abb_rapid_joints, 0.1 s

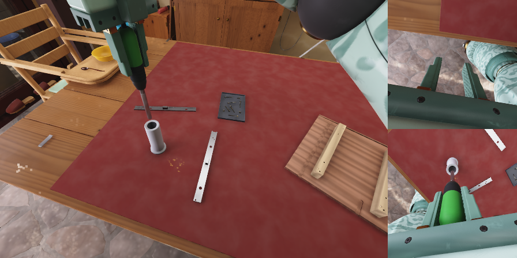R joints 127 -3 -80 65 -124 134 -23, 523 60 1039, 0 0 -100, 71 -70 0, 30. L joints 135 68 -85 124 -117 140 -23, 401 300 1016, 0 0 -100, -50 -87 0, 36. Torso joints 172. Base. Head -8 50. Camera 222 -10 1198, 64 -9 -77, -13 -99 0
T_ROB_R: MoveAbsJ [127.4,-3.4,-80.1,65.0,-124.2,134.0,-22.9], vmax, fine, tool0;
T_ROB_R: g_MoveTo 30.3;
T_ROB_L: MoveAbsJ [135.4,68.5,-85.1,124.2,-116.8,140.3,-23.3], vmax, fine, tool0;
T_ROB_L: g_MoveTo 36.0;
Set_torso [171.9];
Set_base [0.0,0.0,0.0];
Set_head [-7.6,50.1];

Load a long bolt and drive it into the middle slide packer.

T_ROB_R: MoveAbsJ [125.8,-0.1,-78.2,70.1,-126.3,135.9,-21.9], vmax, fine, tool0;
T_ROB_R: g_MoveTo 20.3;
T_ROB_L: MoveAbsJ [133.0,67.2,-85.8,122.6,-117.6,137.8,-22.7], vmax, fine, tool0;
Set_torso [174.4];
Set_base [0.0,0.2,0.0];
Set_head [-7.5,50.1];
